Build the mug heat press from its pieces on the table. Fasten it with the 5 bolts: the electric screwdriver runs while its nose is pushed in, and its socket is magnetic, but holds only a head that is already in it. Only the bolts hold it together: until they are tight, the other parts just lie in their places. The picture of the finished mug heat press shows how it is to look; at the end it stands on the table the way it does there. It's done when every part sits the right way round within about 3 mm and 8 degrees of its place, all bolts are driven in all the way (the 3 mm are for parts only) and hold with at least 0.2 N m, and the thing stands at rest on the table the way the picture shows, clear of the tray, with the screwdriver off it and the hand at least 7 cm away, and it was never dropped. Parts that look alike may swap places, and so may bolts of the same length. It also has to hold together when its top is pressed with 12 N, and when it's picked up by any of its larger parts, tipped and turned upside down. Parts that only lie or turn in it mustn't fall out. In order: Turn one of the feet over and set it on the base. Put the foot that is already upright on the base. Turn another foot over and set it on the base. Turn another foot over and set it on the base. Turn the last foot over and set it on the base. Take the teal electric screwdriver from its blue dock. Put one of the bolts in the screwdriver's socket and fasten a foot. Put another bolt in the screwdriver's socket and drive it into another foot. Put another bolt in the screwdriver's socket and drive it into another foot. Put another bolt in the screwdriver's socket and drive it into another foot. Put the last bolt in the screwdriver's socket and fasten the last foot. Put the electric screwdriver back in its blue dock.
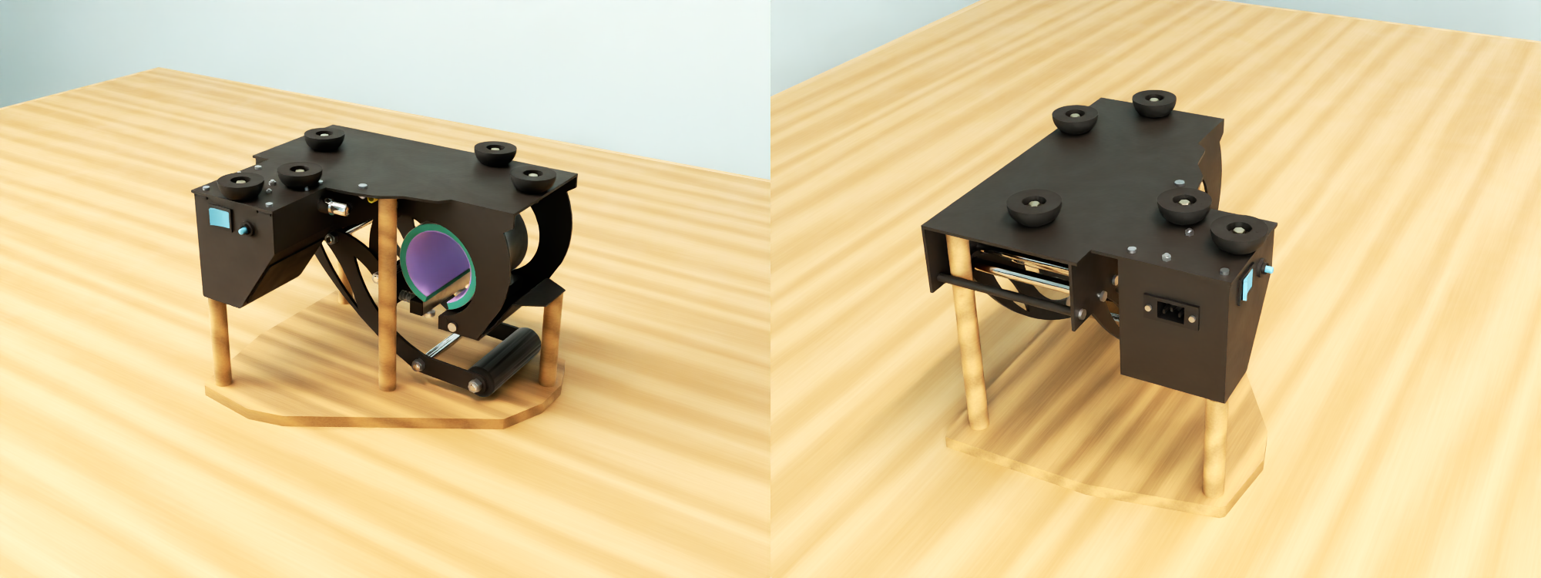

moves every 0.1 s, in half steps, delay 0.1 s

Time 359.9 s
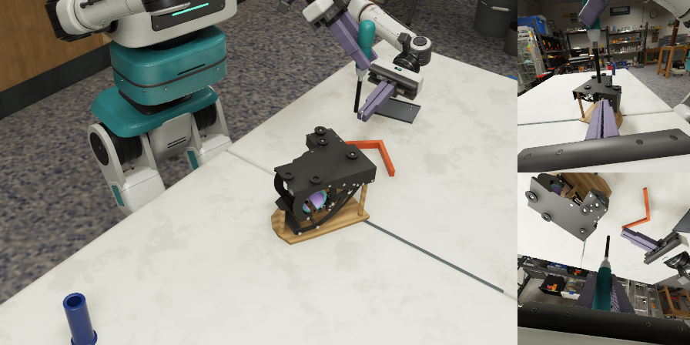C539 R565657542562571467548499588029e461609523 L565698554438522425422495563002e563672665

L474488459488502503500
L477496471
hold
L498500498
hold
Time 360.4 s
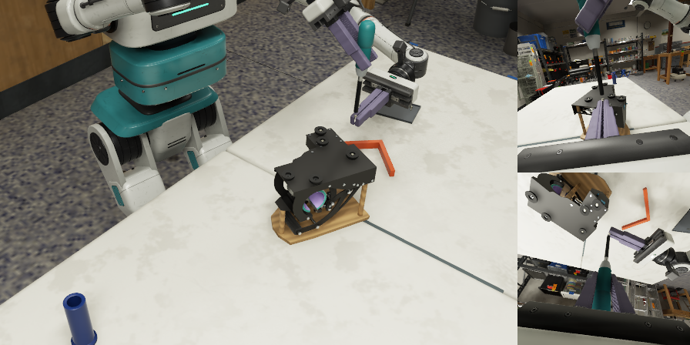C539 R565657542562571467548499588029e461609523 L560696546436515424423499564002e562678658

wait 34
R500500502
R500506502
R502510502
R502508502
R500504502
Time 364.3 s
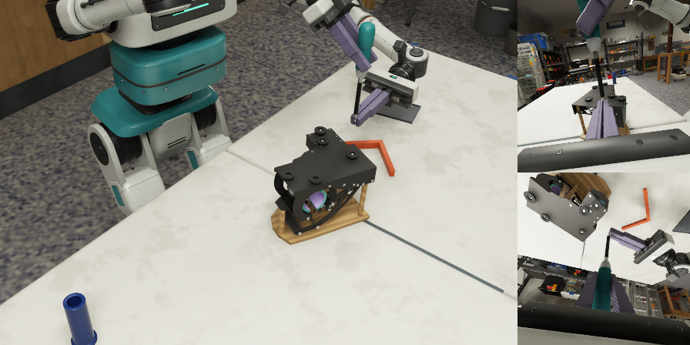C539 R565659542562571467547499588029e461610523 L560696546436515424423499564002e562678658

R498504502
R498506502
R500508500
R500512500
R500514500
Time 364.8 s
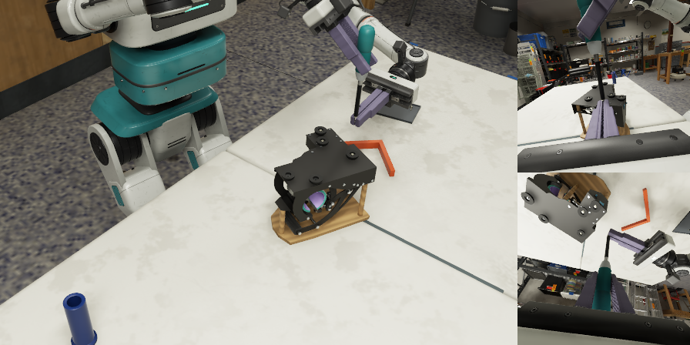C539 R565660543562571467548499588029e461610523 L560697546437516424423499564002e562678658

R500514502
hold
hold
hold
R502506502
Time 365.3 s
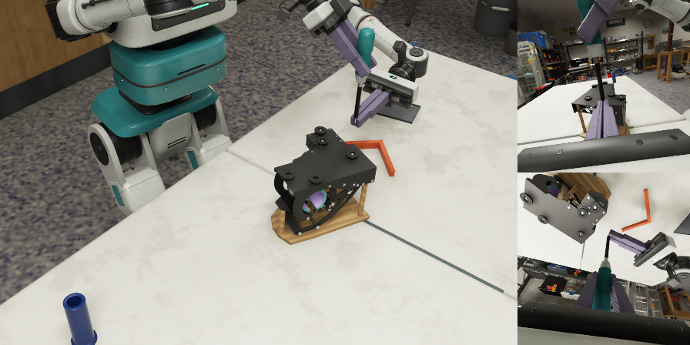C539 R565662543562571467548499588029e462611523 L560697546437516424423499564002e563677658

R502504504
R502502504
R500500502
R500500500
L498496500500500500500
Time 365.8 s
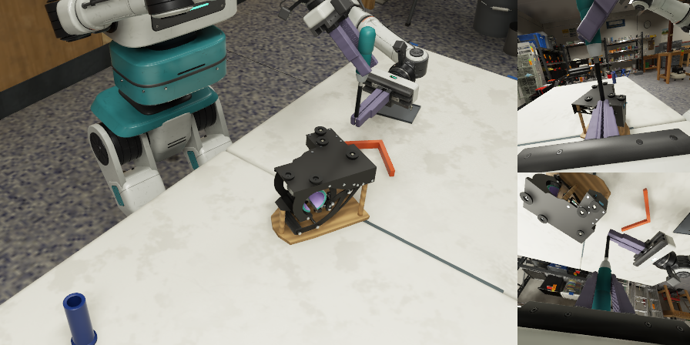C539 R565661543562571467548499588029e462611523 L560696546436515424423499564002e562678658

R500502502
hold
hold
hold
hold
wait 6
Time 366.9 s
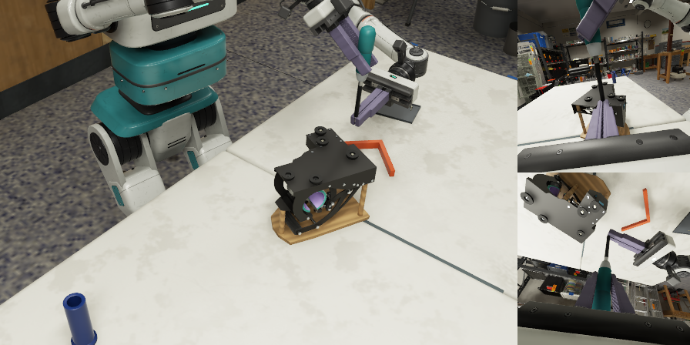C539 R565661543562571467548499588029e462611523 L560696546437516424423499564001e563677659

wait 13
L500498500498500500515
hold
hold
hold
R498496498 L502504502
R494484490 L508504510
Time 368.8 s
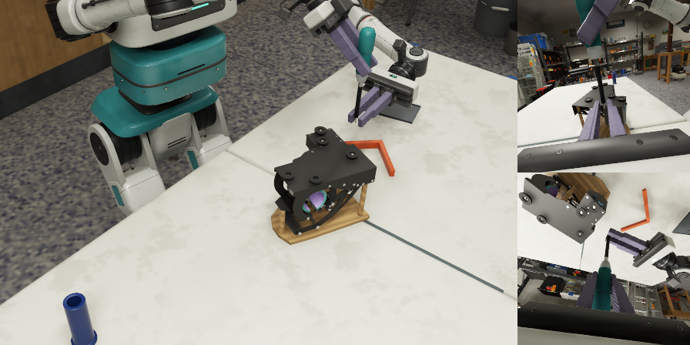C539 R565661543562571467548499588029e462611523 L560696546437515424423500564016e562678659

R485476477500502500500 L515502517
R472482453500512500500 L517500521
R463494434500520500500 L517500521
R458502420500522500500
R454506414500524500500 L502500504
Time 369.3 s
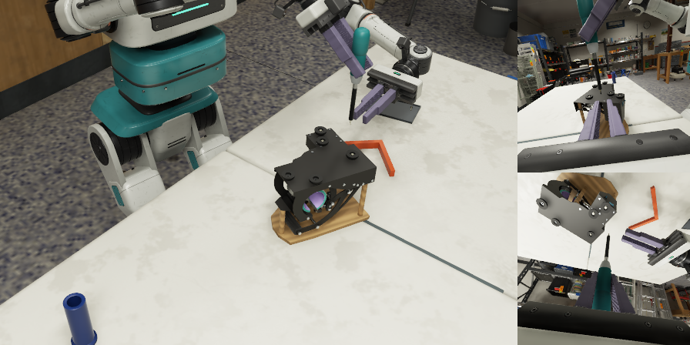C539 R560658533559571462554499584029e457609518 L563696550437515424423500564016e562677660

R450506416500524500500
R450504420500524502500
R454504418500524502500
R456504416500524500500
R456504420500522500500
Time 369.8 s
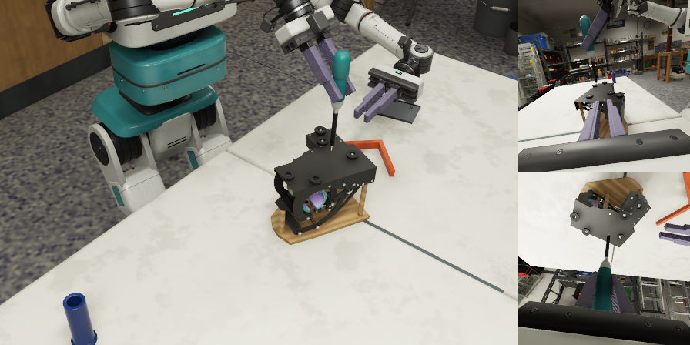C539 R547660510549572450572499570029e447608509 L564696551437515424423499564016e563677660

R459504430500520500500
R470508453500516500500 L500500500
R483514473498510502500
R491508488
R498500498
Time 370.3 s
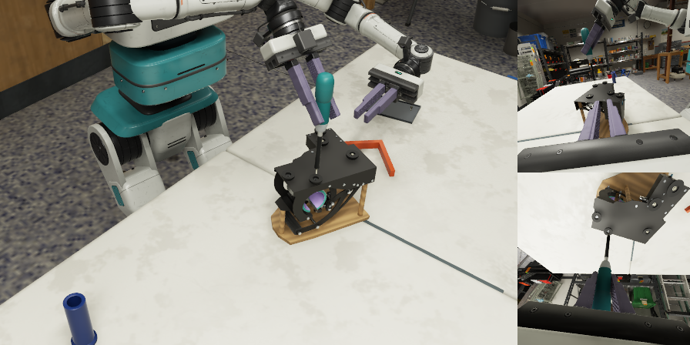C539 R537663494541571443582499557029e441609504 L564696550437515424423499564016e563677660

hold
hold
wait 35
R500500500
R502504500
R504508502
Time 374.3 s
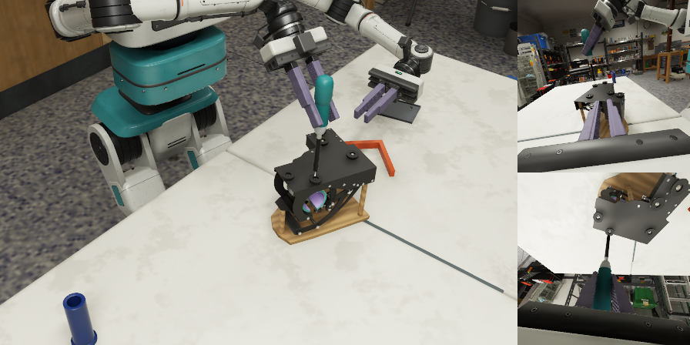C539 R537663494540571443582500557029e442610504 L564696550437515424423499564016e563677660

R502508502
R500504502
R498504502
hold
R500502500
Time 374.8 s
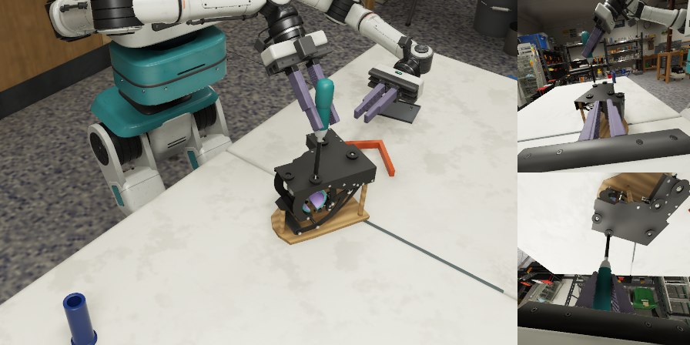C539 R538665494540571443582500557029e442610504 L564696550437515424423499564016e563677660

R500504500
R500504500
R500504500
R500502502
R500502502
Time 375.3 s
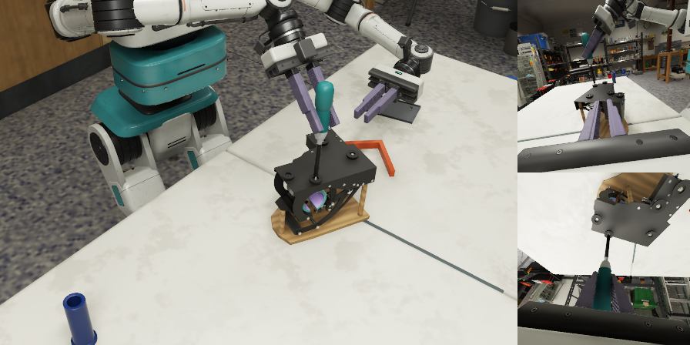C539 R538666494540571443582500557029e442611504 L564696550437515424423499564016e563677660

hold
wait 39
R498500500
R498502502
R500504502
hold
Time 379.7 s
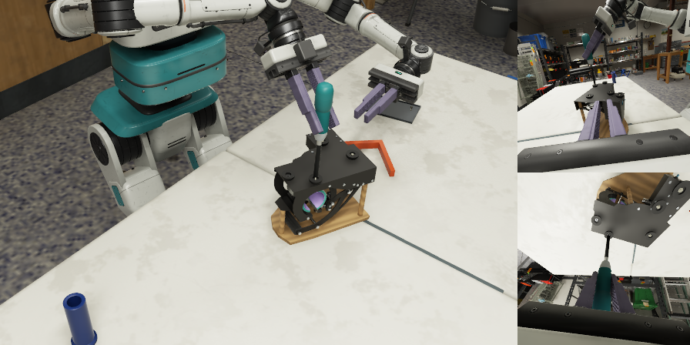C539 R538667494540571443582499557029e442611504 L564696550437515424423499564016e563677660

R500502500
hold
hold
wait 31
R500504500 L502502502500502498493
R500510500 L504504508500504492500
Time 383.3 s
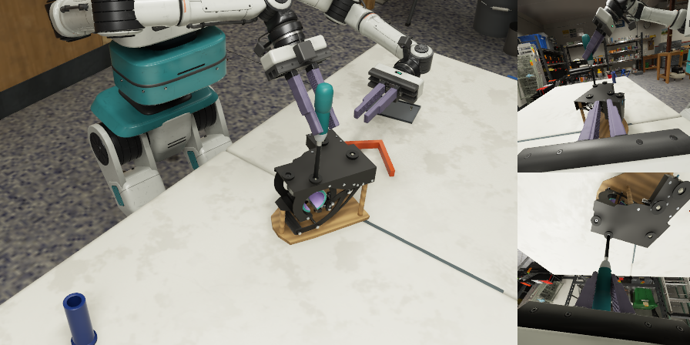C539 R538667494540571442582499557029e443612504 L564696551436515424423500564016e563677660

R500514498 L509508514497506484500
L513512521493508476500
R500510498 L517516525493512470500
L519518527493512468500
L519516527492512466500
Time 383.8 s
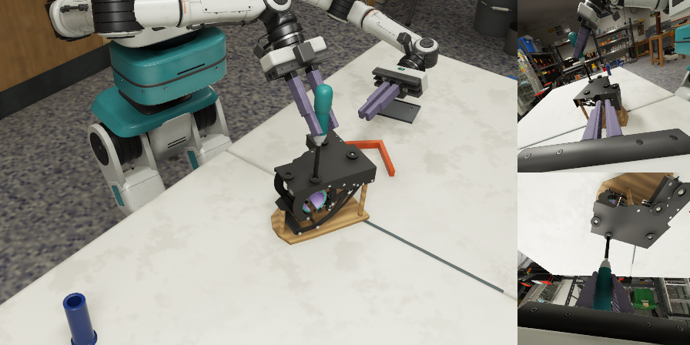C539 R537668495540571443582499557029e443612504 L567699556435525428431518570008e563675660

R500510498500500500500 L519516527492512466500
L519516529492514466500
R500512496 L521516529492514466500
L521516529492512466500e503480512
Re504510496 L521516527492512466500
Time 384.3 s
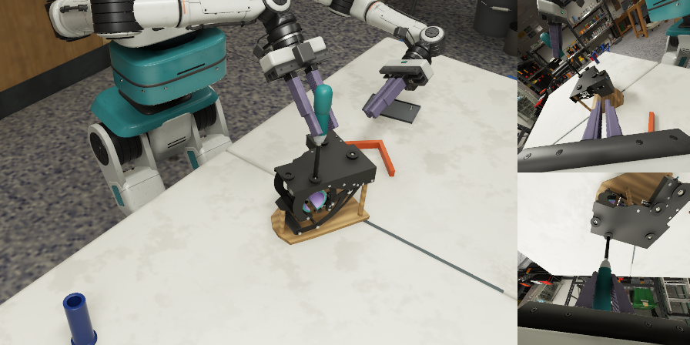C539 R537668495541571443582499557029e442612503 L573703564437540434449544574008e564672662

R500512498 L519518527493514468500
L521518529493514468500
R502514496 L523516529492512466500
L521516527492512466500
L521514527493514468500
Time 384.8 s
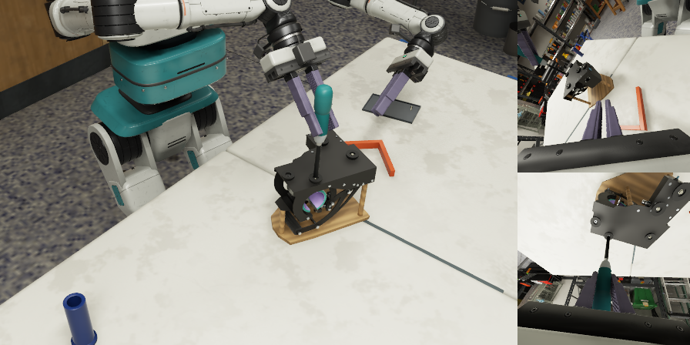C539 R538668495541571443582499557029e443613503 L579708572444554437476562575008e564668667

R502516498 L521516527495518470500
L521516529497524472500
L521516529499526474500
R500518496 L519516529499524474500
L519514527499524474500
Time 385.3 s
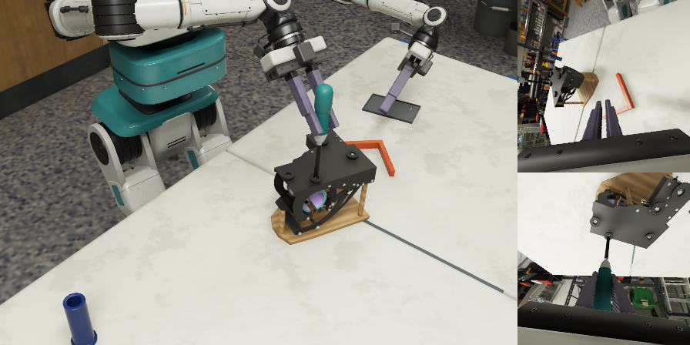C539 R538668495541571443582499557029e443613503 L585712580449566445509568573008e564665668

L519514527499526474500
L519514529497526474500
R500516498 L521514531497524474500
L523514531499524474500
R500518498 L523514529499526472500
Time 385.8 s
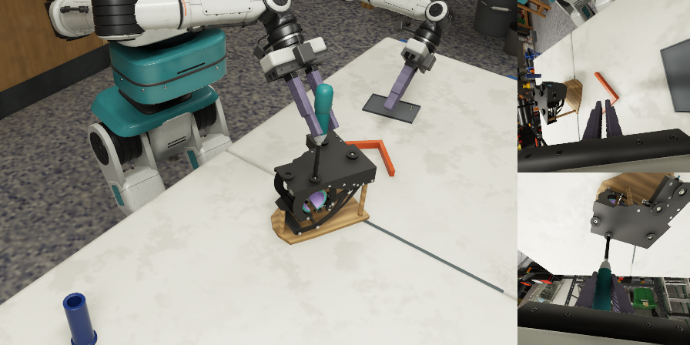C539 R538669495540571442582499557029e443613503 L590715588455577455542563565008e565663669

L523516529499526472500
L523516531499524474500
R500516498 L523514529499524474500
L523512527499526474500
R498518500 L523514529499528476500
